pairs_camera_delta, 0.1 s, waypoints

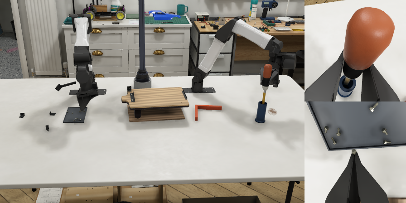R -333 33 1711, 15 93 33, -8 -32 94, 2. L 503 -87 1610, -41 76 -50, -88 -19 43, 30. Camera 835, 0 -90 -44

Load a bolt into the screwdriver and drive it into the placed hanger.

R: position x=+23 y=-7 z=+4 rotation rx=+2.1 ry=+12.4 rz=-0.9 grip=-2 | L: position x=-16 y=-14 z=-15 rotation rx=+1.8 ry=+2.0 rz=+3.4 grip=-10
